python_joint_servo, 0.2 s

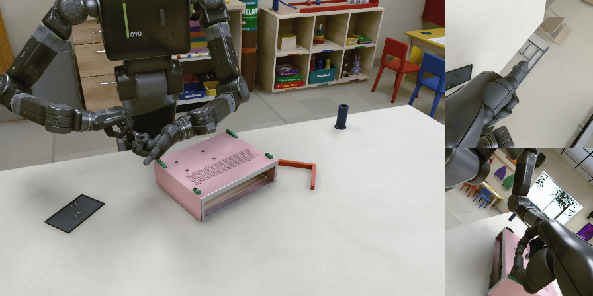R joints 13 46 -28 108 114 -75 -82, 282 -117 192, -11 54 -84, -25 80 54, 0, tips 18 39 106, 20 51 108, 6 45 63, -10 43 56, -22 42 51. L joints 27 9 -40 84 93 -36 94, 485 -133 289, 8 -85 52, -41 45 80, 0, tips 66 -95 80, 22 -42 78, 5 -35 71, -11 -33 69, -29 -46 76. Torso joints 394. Base. Camera 1390 -193 792, -81 27 -52, 32 95 0
right.servo_j([0.221, 0.796, -0.491, 1.887, 1.986, -1.304, -1.427])
right.gripper.move(0.000)
right.move_thumb(0.018, 0.039, 0.106)
right.move_index(0.020, 0.051, 0.108)
right.move_middle(0.006, 0.045, 0.063)
right.move_ring(-0.010, 0.043, 0.056)
right.move_little(-0.022, 0.042, 0.051)
left.servo_j([0.475, 0.150, -0.698, 1.468, 1.625, -0.623, 1.647])
left.gripper.move(0.000)
left.move_thumb(0.066, -0.095, 0.080)
left.move_index(0.022, -0.042, 0.078)
left.move_middle(0.005, -0.035, 0.071)
left.move_ring(-0.011, -0.033, 0.069)
left.move_little(-0.029, -0.046, 0.076)
torso.move(0.394)
base.move(0.000, 0.000, 0.000)

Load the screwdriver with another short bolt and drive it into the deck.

right.servo_j([0.221, 0.791, -0.496, 1.903, 1.977, -1.293, -1.412])
right.move_thumb(0.019, 0.044, 0.103)
right.move_index(0.021, 0.047, 0.105)
left.servo_j([0.479, 0.153, -0.703, 1.471, 1.616, -0.621, 1.665])
left.move_thumb(0.064, -0.096, 0.080)
left.move_index(0.022, -0.043, 0.074)
left.move_middle(0.005, -0.037, 0.067)
left.move_ring(-0.011, -0.034, 0.065)
left.move_little(-0.029, -0.046, 0.075)
